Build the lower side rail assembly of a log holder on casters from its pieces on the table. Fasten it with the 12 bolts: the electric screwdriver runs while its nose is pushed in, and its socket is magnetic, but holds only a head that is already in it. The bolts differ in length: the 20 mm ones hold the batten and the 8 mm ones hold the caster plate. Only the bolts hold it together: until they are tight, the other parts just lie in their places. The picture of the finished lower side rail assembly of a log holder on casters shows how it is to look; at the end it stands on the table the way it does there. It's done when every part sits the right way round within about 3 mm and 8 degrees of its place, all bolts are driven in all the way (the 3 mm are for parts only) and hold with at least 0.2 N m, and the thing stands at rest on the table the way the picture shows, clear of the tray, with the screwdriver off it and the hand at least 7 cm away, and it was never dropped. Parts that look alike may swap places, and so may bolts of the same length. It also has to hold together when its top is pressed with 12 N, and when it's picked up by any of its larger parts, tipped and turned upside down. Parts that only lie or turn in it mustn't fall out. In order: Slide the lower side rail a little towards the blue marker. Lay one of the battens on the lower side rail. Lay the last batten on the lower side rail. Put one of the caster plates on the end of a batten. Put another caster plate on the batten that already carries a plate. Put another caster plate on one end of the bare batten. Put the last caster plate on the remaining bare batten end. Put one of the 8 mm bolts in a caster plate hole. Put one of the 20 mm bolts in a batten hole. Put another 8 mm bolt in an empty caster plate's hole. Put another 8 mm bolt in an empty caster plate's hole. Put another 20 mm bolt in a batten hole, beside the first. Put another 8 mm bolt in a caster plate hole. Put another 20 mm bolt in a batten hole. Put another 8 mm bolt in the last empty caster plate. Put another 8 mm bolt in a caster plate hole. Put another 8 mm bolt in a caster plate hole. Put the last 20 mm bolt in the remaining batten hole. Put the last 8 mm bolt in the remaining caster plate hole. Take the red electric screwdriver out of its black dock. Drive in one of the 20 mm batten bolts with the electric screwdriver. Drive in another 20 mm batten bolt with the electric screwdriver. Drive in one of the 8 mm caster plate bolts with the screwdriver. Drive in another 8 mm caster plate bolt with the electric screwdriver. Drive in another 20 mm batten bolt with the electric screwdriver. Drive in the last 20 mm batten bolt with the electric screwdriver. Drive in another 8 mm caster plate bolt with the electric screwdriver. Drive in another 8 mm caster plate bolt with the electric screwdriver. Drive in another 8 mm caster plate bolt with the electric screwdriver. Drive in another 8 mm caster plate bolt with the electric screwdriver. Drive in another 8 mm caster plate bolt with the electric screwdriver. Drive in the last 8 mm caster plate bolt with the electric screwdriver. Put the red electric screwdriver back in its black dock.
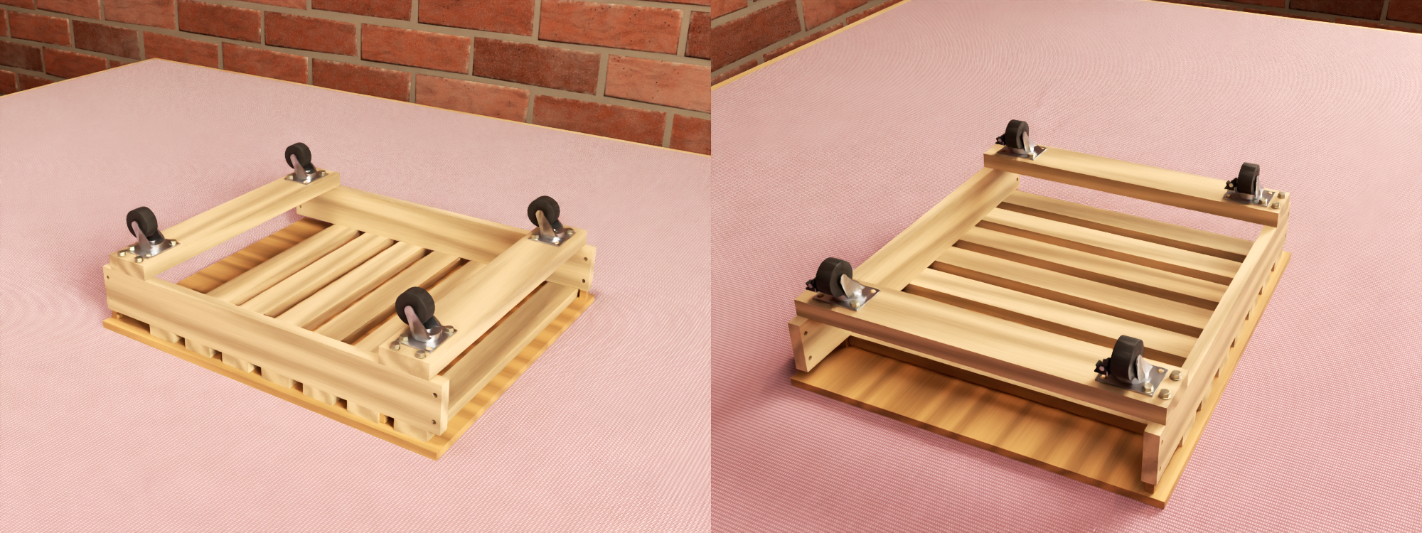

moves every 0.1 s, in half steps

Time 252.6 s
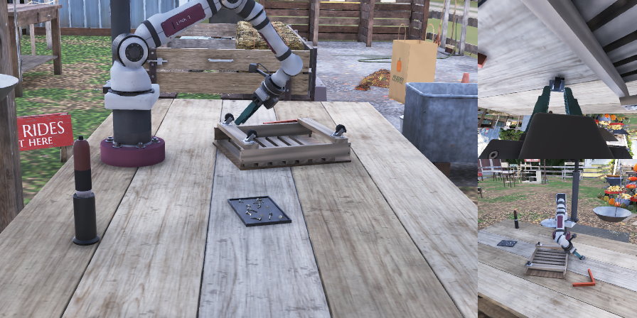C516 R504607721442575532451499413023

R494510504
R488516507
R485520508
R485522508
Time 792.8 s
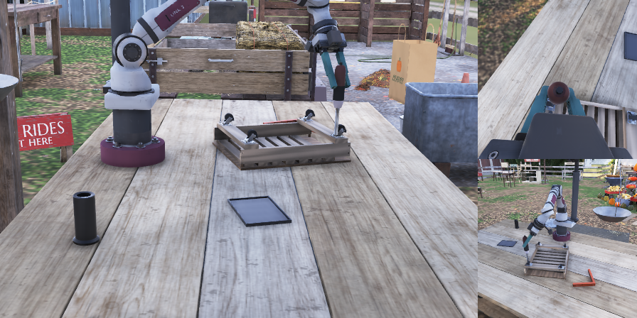C516 R570567654521582447408499462029

hold
R498500499
hold
hold
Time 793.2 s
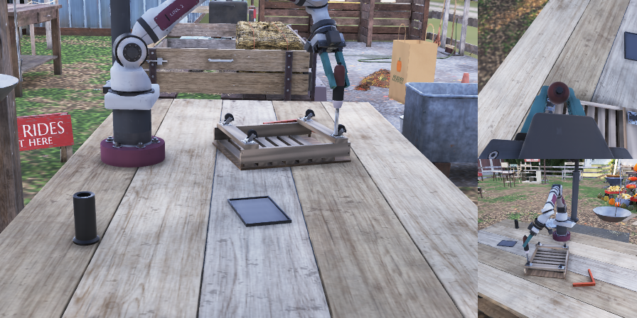C516 R570567654522582447408500462029

R501500498
hold
hold
R502500501
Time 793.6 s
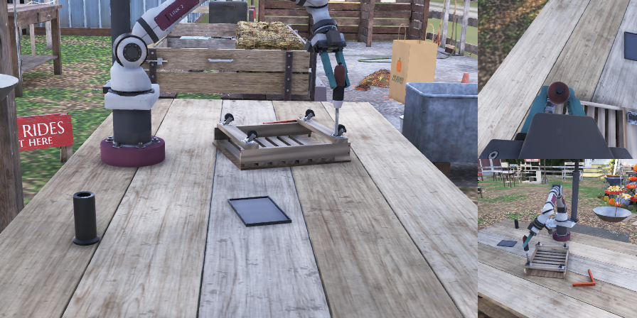C516 R570567654522582447407500462029

hold
hold
R500502500
R498504499
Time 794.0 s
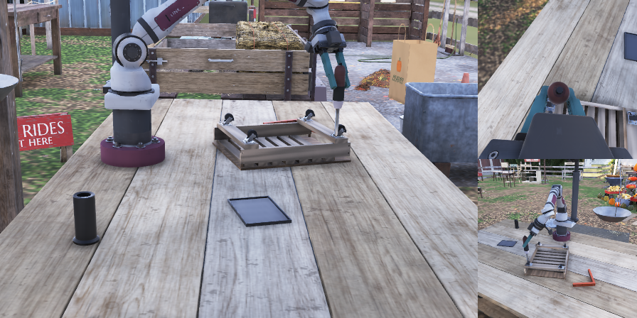C516 R570568654522582447408500462029

R498506499
R498510499
hold
R500508500
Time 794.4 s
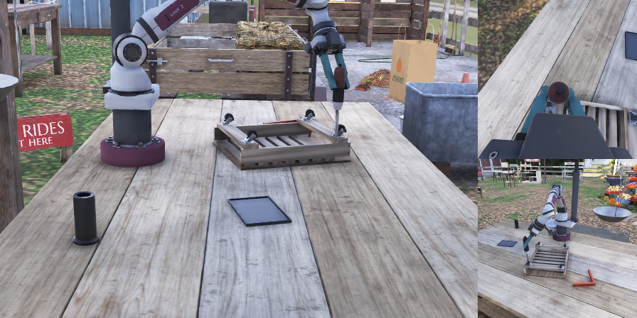C516 R570568654522582447407500462029

hold
hold
hold
hold
